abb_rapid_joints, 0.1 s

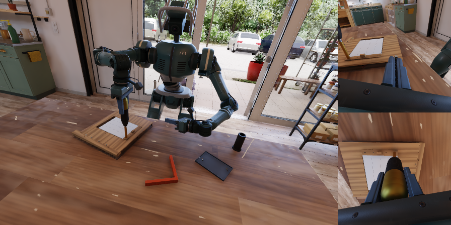R joints 93 24 -83 74 -90 98 -40, 548 -125 203, 0 -1 -100, 100 -1 0, 36. L joints 37 35 -46 82 -50 77 -107, 420 59 103, -30 -94 -16, -89 33 -31, 2. Torso joints 339. Base. Camera 1106 177 563, -85 -14 -51, -21 97 8
T_ROB_R: MoveAbsJ [92.5,24.2,-83.4,73.9,-90.3,98.0,-39.7], vmax, fine, tool0;
T_ROB_R: g_MoveTo 35.8;
T_ROB_L: MoveAbsJ [36.5,35.1,-46.3,82.4,-50.5,77.3,-106.6], vmax, fine, tool0;
T_ROB_L: g_MoveTo 1.7;
Set_torso [339.2];
Set_base [0.0,0.0,0.0];

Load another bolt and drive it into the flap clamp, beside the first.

T_ROB_R: MoveAbsJ [92.1,24.5,-83.6,74.3,-90.5,97.6,-39.6], vmax, fine, tool0;
T_ROB_R: g_MoveTo 0.3;
T_ROB_L: MoveAbsJ [36.6,35.1,-46.3,82.2,-50.4,77.3,-106.6], vmax, fine, tool0;
T_ROB_L: g_MoveTo 0.0;
